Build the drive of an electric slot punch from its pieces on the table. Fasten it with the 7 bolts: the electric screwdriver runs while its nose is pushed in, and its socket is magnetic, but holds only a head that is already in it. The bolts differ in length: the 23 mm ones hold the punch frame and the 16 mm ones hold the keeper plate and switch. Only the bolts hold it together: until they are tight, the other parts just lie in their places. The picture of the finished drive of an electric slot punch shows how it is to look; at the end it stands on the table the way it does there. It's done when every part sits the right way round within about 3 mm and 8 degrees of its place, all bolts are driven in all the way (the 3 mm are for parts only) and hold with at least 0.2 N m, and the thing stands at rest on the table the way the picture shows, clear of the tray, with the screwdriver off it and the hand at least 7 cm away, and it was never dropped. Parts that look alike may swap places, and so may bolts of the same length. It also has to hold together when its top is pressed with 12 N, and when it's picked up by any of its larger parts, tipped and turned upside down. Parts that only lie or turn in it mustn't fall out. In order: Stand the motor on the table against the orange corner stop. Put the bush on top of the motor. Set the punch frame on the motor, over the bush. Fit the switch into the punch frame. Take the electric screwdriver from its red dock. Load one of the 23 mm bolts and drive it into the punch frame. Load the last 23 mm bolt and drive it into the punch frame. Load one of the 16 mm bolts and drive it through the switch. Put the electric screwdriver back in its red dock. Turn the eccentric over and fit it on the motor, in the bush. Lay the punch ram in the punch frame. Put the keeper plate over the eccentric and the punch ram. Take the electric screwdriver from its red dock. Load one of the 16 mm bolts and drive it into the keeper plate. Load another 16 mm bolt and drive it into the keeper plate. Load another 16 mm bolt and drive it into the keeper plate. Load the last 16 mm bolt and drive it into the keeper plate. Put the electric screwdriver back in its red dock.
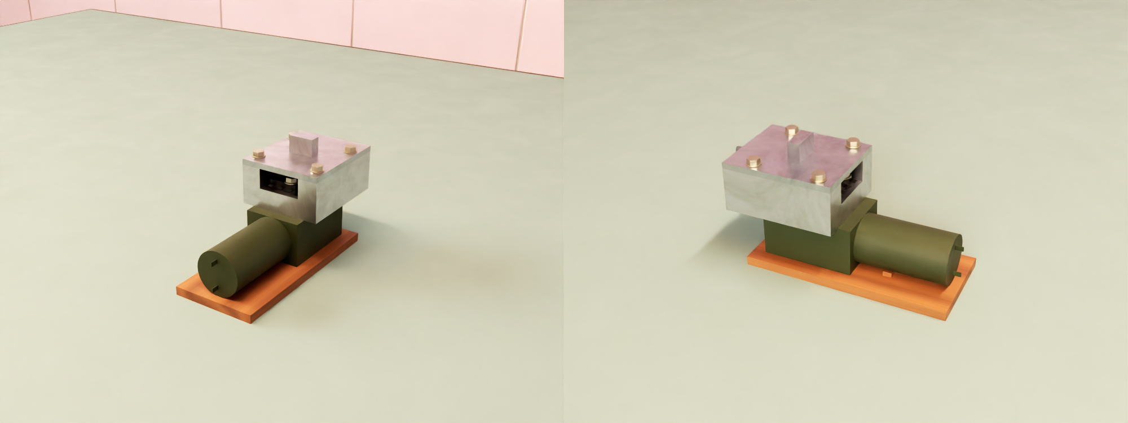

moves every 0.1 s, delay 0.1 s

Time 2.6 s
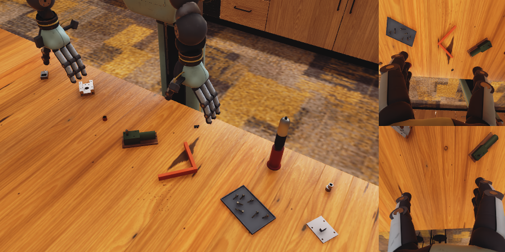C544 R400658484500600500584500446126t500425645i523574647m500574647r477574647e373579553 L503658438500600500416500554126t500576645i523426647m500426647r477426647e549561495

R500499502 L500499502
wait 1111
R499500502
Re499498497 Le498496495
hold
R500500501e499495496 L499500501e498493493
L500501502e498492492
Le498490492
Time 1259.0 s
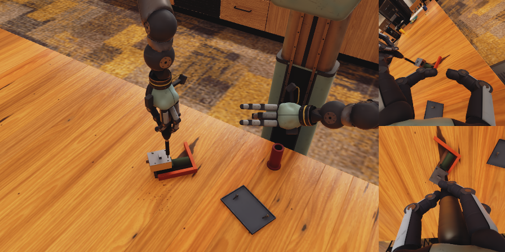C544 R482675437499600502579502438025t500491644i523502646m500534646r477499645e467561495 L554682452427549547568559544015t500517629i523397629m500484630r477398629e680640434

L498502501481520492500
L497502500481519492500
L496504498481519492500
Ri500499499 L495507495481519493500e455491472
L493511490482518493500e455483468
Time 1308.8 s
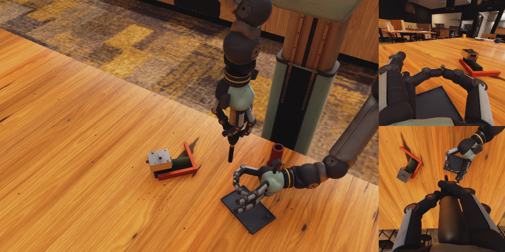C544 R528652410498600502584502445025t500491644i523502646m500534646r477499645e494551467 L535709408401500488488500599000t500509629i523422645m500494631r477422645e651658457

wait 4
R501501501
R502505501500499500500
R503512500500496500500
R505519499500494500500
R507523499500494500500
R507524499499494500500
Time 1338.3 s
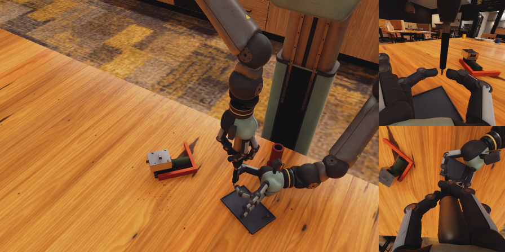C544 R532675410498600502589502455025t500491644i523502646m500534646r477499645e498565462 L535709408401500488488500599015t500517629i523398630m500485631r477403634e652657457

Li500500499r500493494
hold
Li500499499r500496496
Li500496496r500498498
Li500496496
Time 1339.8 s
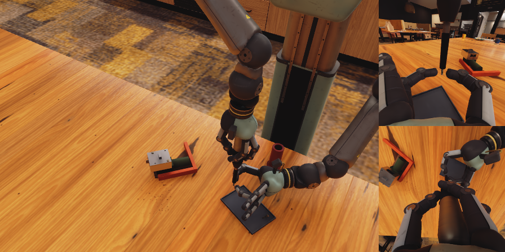C544 R532675410498600502589502455025t500491644i523502646m500534646r477499645e498565462 L535709408401500488488500599015t500517629i523400632m500484631r477397629e652657457

Li500497497
hold
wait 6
R500498502r500501500
hold
hold
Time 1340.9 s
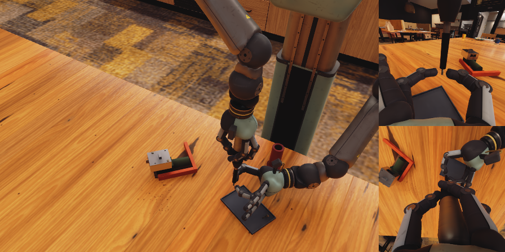C544 R532675410498600502589502455025t500491644i523502646m500534646r477499644e498565462 L535709408401500488488500599015t500517629i523398629m500484631r477397629e652657457

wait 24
Rr500501501
hold
hold
hold
Rr500499500
hold
hold
hold
hold
hold
hold
hold
hold
hold
hold
hold
hold
hold
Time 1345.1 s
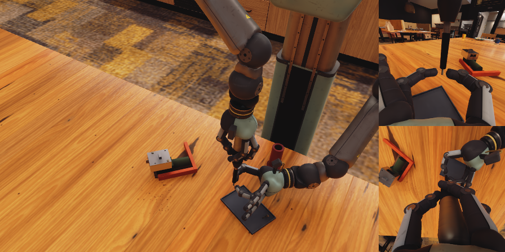C544 R532675410498600502589502455025t500491644i523502646m500534646r477499645e498565462 L535709408401500488488500599015t500517629i523398629m500484631r477397629e652657457

hold
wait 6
R500497501 L501499501
R501496502r500499499 L504499501
R500494502 L508498502
R499490502 L513497505499501500500
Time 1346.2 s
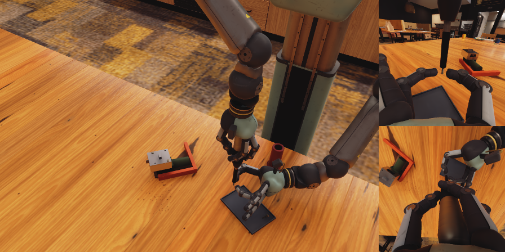C544 R533675410498600502589502455025t500491644i523502646m500534646r477499645e498564462 L536709408401500488488500599015t500517629i523398629m500484631r477397629e653657457

R496486503 L519494508497503499500
R490484506 L524490511495505499500
R481483509 L528484515493507499500
R471483512e481485516 L531479520490510498500
R465486515 L533475523488512497500
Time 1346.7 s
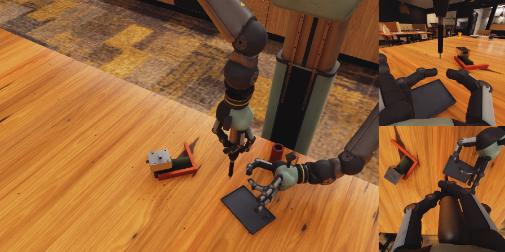C544 R526668412498600501589502455025t500491644i523502646m500534646r477499645e491558467 L549704414400502496496509600015t500517629i523398629m500484631r477397629e669654458

R460490518r500501500 L534473525487514497500
R458494519 L535472526486515497500
R458495517 L533471526485515497500
R456497518e481495523 L532471525485516497500
R457500518 L530474522484517497500
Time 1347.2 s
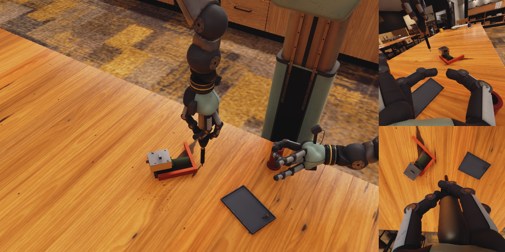C544 R504664421498600501589502455025t500491644i523502646m500534646r477499644e478555481 L567689428403511521523534591015t500517629i523398629m500484631r477397629e693641453

R457503518 L527478517483519496500
R456506519 L522484511481520496500
R459508517 L516491505481520496500
R463511515e487513517 L511496501480521495500
R471512513 L507500498480521495500
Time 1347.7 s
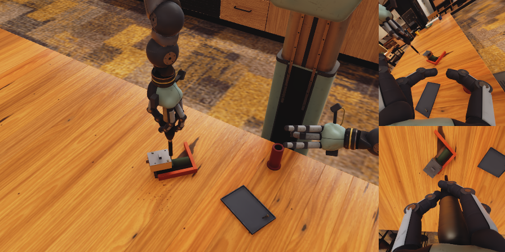C544 R481668430498600501589502455025t500491644i523502646m500534646r477499644e469558493 L579681435417531546555557561015t500517629i523398629m500484631r477397629e699627436

R479512511 L505501496480521495500
R486510508 L505501495480521495500
R494507505 L505501496480521495500
R498503502 L505502496480521494500
L503503495480521494500e475491470
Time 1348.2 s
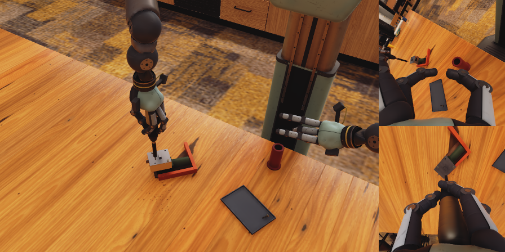C544 R472674434498600501589502455025t500491644i523502646m500534646r477499644e467562495 L583683432442558557575565510015t500517629i523398629m500484631r477397629e689624419

L501504493479521495500e474484466
L499507491480520495500e472482467
L496511488481519495500e466484469
L490516483481519495500e460489472
L485522479482518495500e454491475
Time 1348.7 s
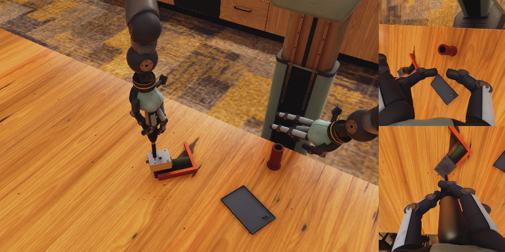C544 R472674433498600501589502455025t500491644i523502646m500534646r477499644e467562495 L582688426470583548575551458015t500517629i523398629m500484631r477397629e673615403

L480525475484516496500e452492479
L478528471484515496500e450491482
L478529470485514496500
L477529469486514497500
L475531470486514497500
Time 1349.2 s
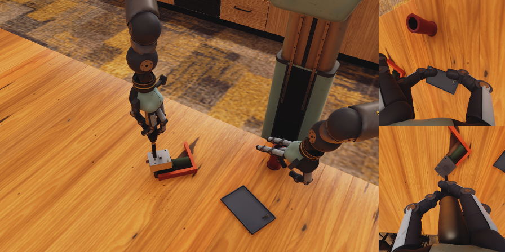C544 R472674433498600501589502455025t500491644i523502646m500534646r477499644e467562496 L572704410488595528560529426015t500517629i523398629m500484631r477397629e647613395

L476531472486512497500e452502503
L479529476488510498500
L482526479490509498500
L487522485492507499500
L491516490495504500500e482509509
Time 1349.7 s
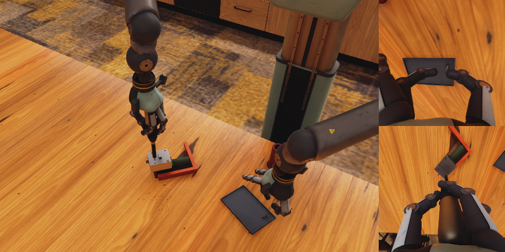C544 R472674434498600501589502455025t500491644i523502646m500534646r477499644e467562495 L560720395498600509544509411015t500517629i523398629m500484631r477397629e626615398

L497511496497502500500
L501506499
Rr500501501
hold
hold
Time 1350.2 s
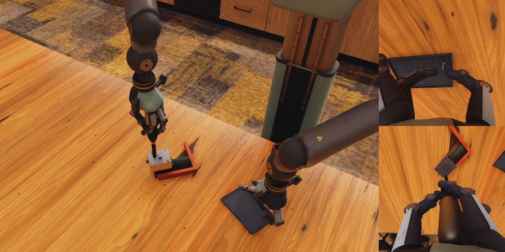C544 R472674434498600501589502455025t500491644i523502646m500534646r477500645e467562496 L558724393498600505541505409015t500517629i523398629m500484631r477397629e624617399

hold
hold
Rr500500499
hold
hold
Rr500501501
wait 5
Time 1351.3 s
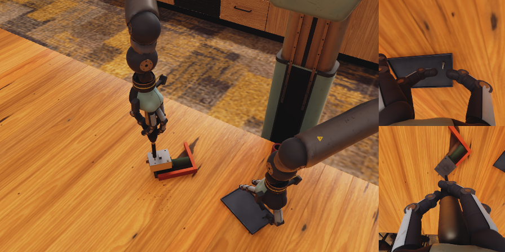C544 R472674434498600501589502455025t500491644i523502646m500534646r477499645e467562495 L558724393498600505541505409015t500517629i523398629m500484631r477397629e624617399

hold
hold
hold
hold
hold
Rr500499500
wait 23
Rr500499499
hold
hold
hold
hold
hold
hold
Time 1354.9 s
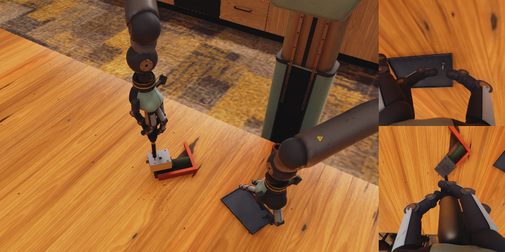C544 R472674434498600501589502455025t500491644i523502646m500534646r477499645e467562495 L558724393498600505541505409015t500517629i523398629m500484631r477397629e624617399

hold
hold
Rr500501500
hold
hold
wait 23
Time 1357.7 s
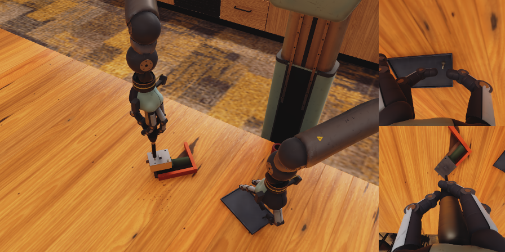C544 R472674434498600501589502455025t500491644i523502646m500534646r477499644e467562495 L558724393498600505541505409015t500517629i523398629m500484631r477397629e624617399

hold
hold
hold
hold
hold
Rr500501501
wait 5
Rr500500499
hold
hold
Rr500501501
hold
hold
hold
R501500500
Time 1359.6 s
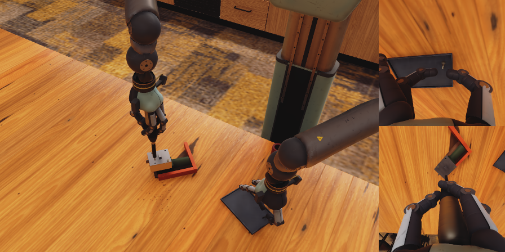C544 R472674434498600501589502455025t500491644i523502646m500534646r477500645e467562495 L558724393498600505541505409015t500517629i523398629m500484631r477397629e624617399

R501503499
R501504499
R501503500
R501501501
hold
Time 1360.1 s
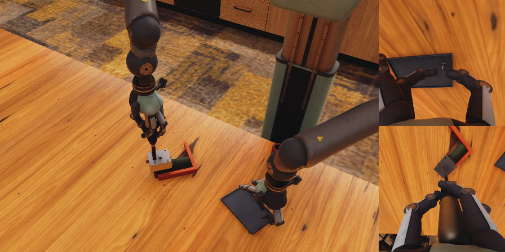C544 R472677433498600501589502455025t500491644i523502646m500534646r477500645e467563494 L558724393498600505541505409015t500517629i523398629m500484631r477397629e624617399

hold
hold
hold
Rr500499500
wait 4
R502499500
hold
R502499501
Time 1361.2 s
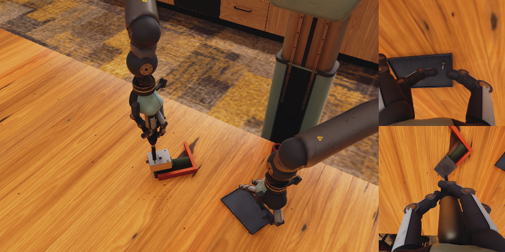C544 R472677433498600501589502455025t500491644i523502646m500534646r477499645e467563494 L558724393498600505541505409015t500517629i523398629m500484631r477397629e624617399

R502499501
hold
hold
R501499501
R500499501e499507500
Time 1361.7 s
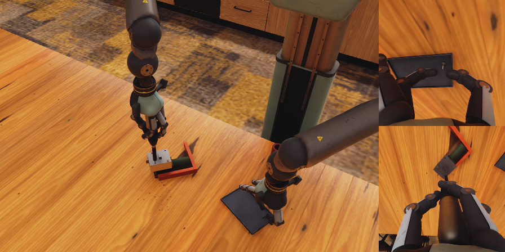C544 R472677433498600501589502455025t500491644i523502646m500534646r477499645e467564494 L558724393498600505541505409015t500517629i523398629m500484631r477397629e624617399

R500498500
R500498500
Re501506499
R502498501 Le498502500
hold
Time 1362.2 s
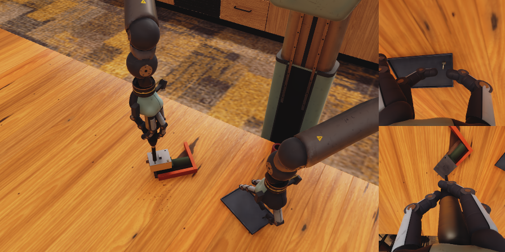C544 R472678433498600501589502455025t500491644i523502646m500534646r477499645e467566495 L558725393498600505541505409015t500517629i523398629m500484631r477397629e625618399

R502497501
hold
R501498501
R500498500
L501498500
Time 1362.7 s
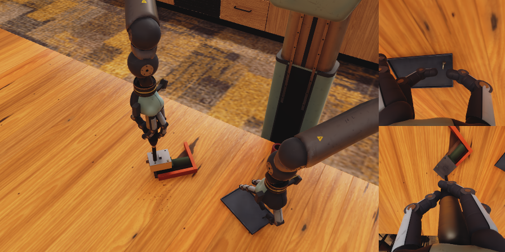C544 R472677433498600501589502455025t500491644i523502646m500534646r477499645e467565495 L558724393498600505541505409015t500517629i523398629m500484631r477397629e624617400

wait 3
Rr500499499
hold
hold
Rt500518491
R501498502
R501500502
R501501501
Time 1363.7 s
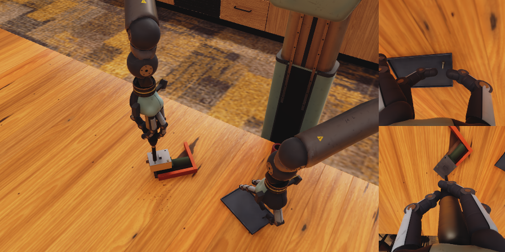C544 R472677433498600501589502455025t500491644i523502646m500534646r477499645e466566495 L558724393498600505541505409015t500517629i523398629m500484631r477397629e624617399

R501503501
R501503501
R501503501r500501500
R501502501
hold
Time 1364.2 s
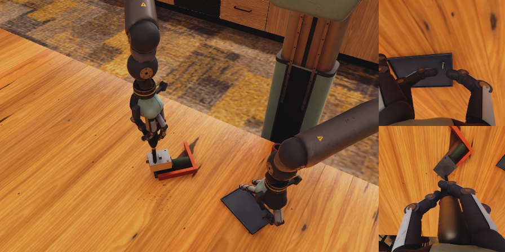C544 R472680433498600501589502455025t500491644i523502646m500534646r477499645e467567495 L558724393498600505541505409015t500517629i523398629m500484631r477397629e624617399

R501498501
R501498501
hold
hold
hold
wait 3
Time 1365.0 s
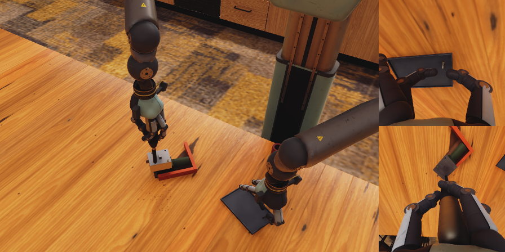C544 R472680433498600501589502455025t500491644i523502646m500534646r477499644e467567495 L558724393498600505541505409015t500517629i523398629m500484631r477397629e624617399

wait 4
R501500501
R501501501
R501503501
R501505501
R501505501
R501505501
Rr500501501
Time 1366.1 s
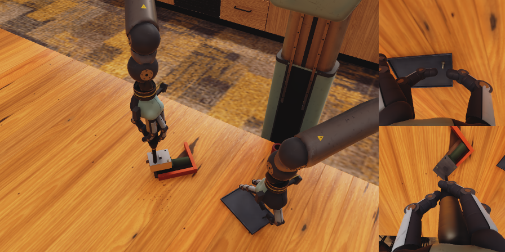C544 R472681433498600501589502455025t500491644i523502646m500534646r477499644e467568494 L558724393498600505541505409015t500517629i523398629m500484631r477397629e624617400

hold
hold
hold
R501504502
hold
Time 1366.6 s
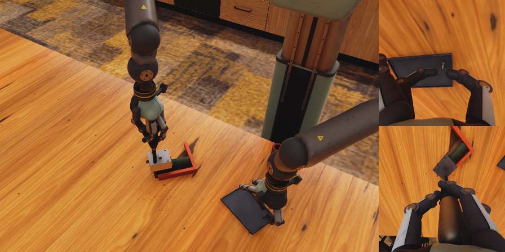C544 R472681433498600501589502455025t500491644i523502646m500534646r477500645e467568494 L558724393498600505541505409015t500517629i523398629m500484631r477397629e624617400

hold
hold
hold
R501503501r500499500
hold
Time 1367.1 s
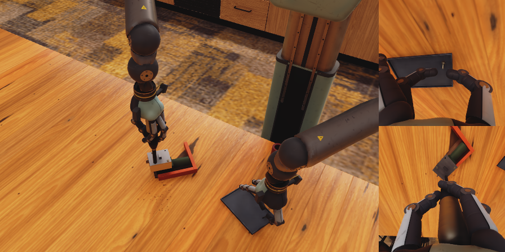C544 R472681433498600501589502455025t500491644i523502646m500534646r477499645e467568494 L558724393498600505541505409015t500517629i523398629m500484631r477397629e624617400

hold
hold
R501504502
hold
hold
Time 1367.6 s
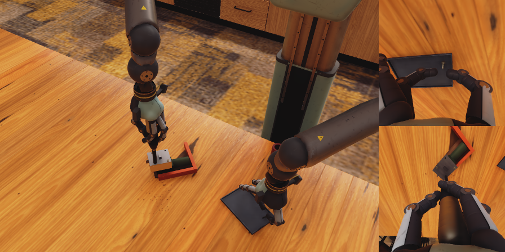C544 R472681433498600501589502455025t500491644i523502646m500534646r477499645e467568494 L558724393498600505541505409015t500517629i523398629m500484631r477397629e624617400

hold
hold
hold
hold
R501504501
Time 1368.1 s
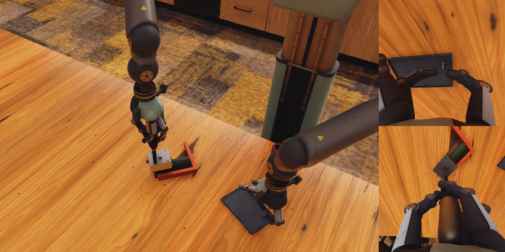C544 R472682433498600501589502455025t500491644i523502646m500534646r477499645e467568494 L558724393498600505541505409015t500517629i523398629m500484631r477397629e624617400

hold
hold
hold
R502503502
hold
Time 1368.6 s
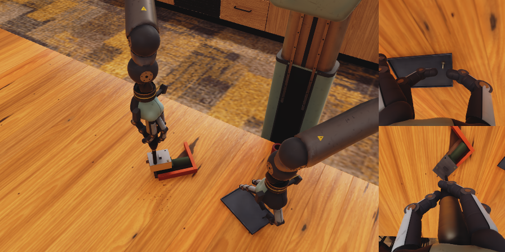C544 R472682433498600501589502455025t500491644i523502646m500534646r477499645e467569494 L558724393498600505541505409015t500517629i523398629m500484631r477397629e624617400

hold
R501503501
hold
hold
hold
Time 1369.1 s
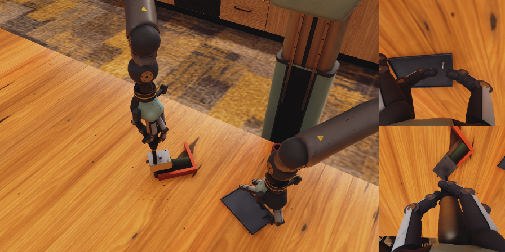C544 R472682433498600501589502455025t500491644i523502646m500534646r477499645e467569494 L558724393498600505541505409015t500517629i523398629m500484631r477397629e624617400

hold
R502503501
hold
hold
R501504501
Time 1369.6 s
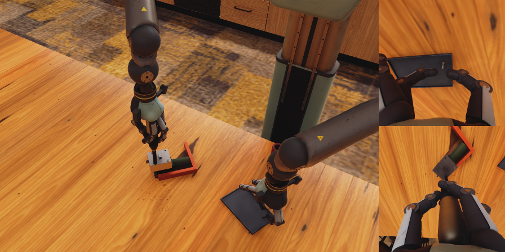C544 R472682433498600501589502455025t500491644i523502646m500534646r477499645e467569494 L558724393498600505541505409015t500517629i523398629m500484631r477397629e624617400

hold
hold
hold
hold
hold
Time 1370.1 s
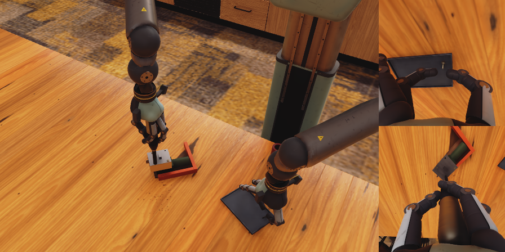C544 R472682433498600501589502455025t500491644i523502646m500534646r477499645e467569494 L558724393498600505541505409015t500517629i523398629m500484631r477397629e624617400

hold
hold
hold
R501504502
hold
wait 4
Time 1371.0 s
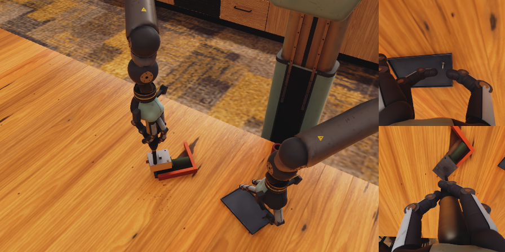C544 R472682433498600501589502455025t500491644i523502646m500534646r477499645e467569494 L558724393498600505541505409015t500517629i523398629m500484631r477397629e624617400

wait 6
R501493501
R500472501
R499464501t500518490
R500474501
hold
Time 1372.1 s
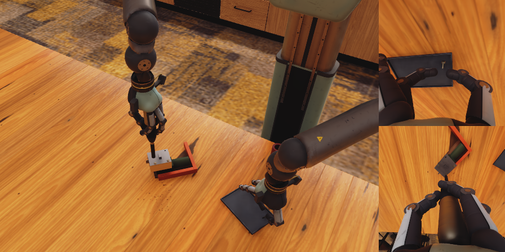C544 R471672433498600501589502455025t500491644i523502646m500534646r477499645e466563497 L558724393498600505541505409015t500517629i523398629m500484631r477397629e624617399

hold
hold
hold
Rr500500499
hold
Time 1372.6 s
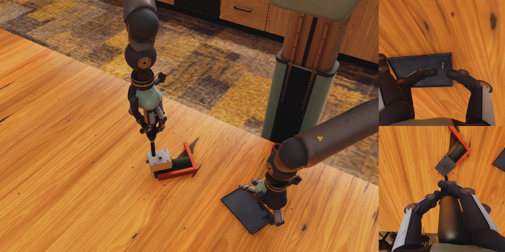C544 R471672433498600501589502455025t500491644i523502646m500534646r477498645e466563497 L558724393498600505541505409015t500517629i523398629m500484631r477397629e624617399

hold
Rr500501500
Rr500501501
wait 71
L502500501500496500500
L503501502500492500500
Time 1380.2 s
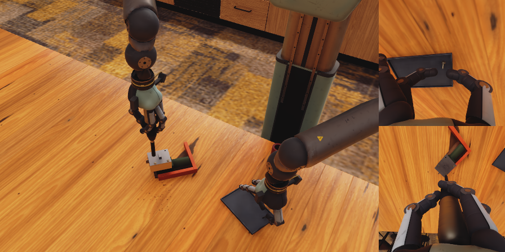C544 R471672433498600501589502455025t500491644i523502646m500534646r477499645e466563497 L558724393498600505542505409015t500517629i523398629m500484631r477397629e625617400

L503502503500487500500
L503503503500484500500
L504504503500484500500
L503504503500486500500
L501505503500492500500
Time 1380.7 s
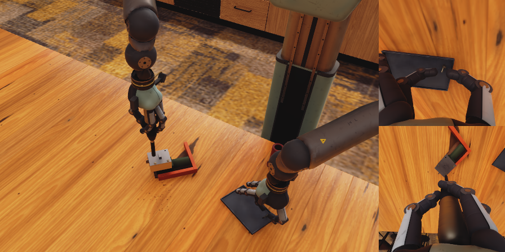C544 R471672433498600501589502455025t500491644i523502646m500534646r477499645e466563497 L559726394497600504564505423015t500517629i523398629m500484631r477397629e627620401

L500505502500497500500
L498502503
L497500505
L497499505
L497499505
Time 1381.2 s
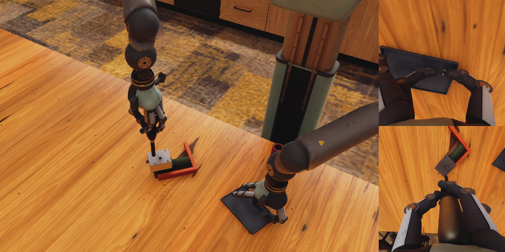C544 R471672433498600501589502455025t500491644i523502646m500534646r477499645e466563497 L558728395497600504568505426015t500517629i523398629m500484631r477397629e626622402

L497499505
L497499505
L498498504
L499496503
Rt500519490 L500494501500496500500
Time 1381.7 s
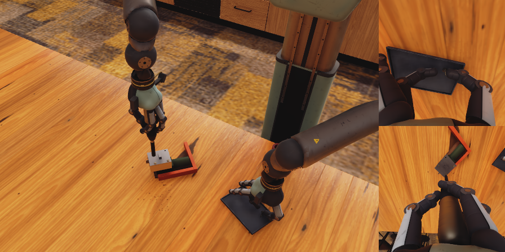C544 R471672433498600501589502455025t500491644i523502646m500534646r477499645e466563497 L556728397497600504567505426015t500517629i523398629m500484631r477397629e624622403

L501493498499491500500
L501494496499486500500
L501495496500484500500
L501496496500485500500
L502497497500488500500
